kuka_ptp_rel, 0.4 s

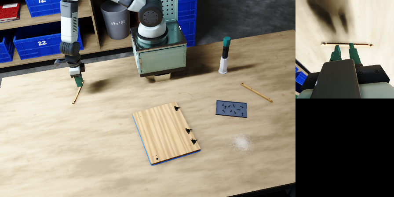R joints 101 52 23 117 -55 22 -118, 58 -441 63, 0 0 -100, 99 -11 0, 26. Camera 1352 -247 1173, -70 9 -71, 18 98 -6

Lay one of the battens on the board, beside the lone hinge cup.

PTP_REL {A1 -2.92, A2 -0.89, A3 -5.06, A4 -0.03, A5 7.62, A6 -3.04, A7 15.95}
GRIP(25.7)
